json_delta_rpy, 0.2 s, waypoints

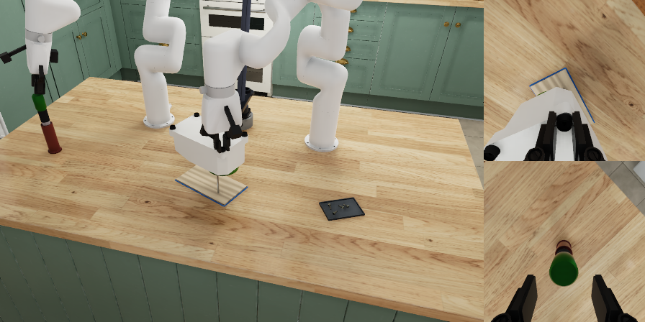R 348 -599 259, 19 -20 -96, -70 -71 0, 58. L 483 78 225, 0 0 -100, 64 -77 0, 17. Camera 1362 370 815, -79 -21 -58, -26 97 0

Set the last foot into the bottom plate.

{"left": {"grip": 0.30}}
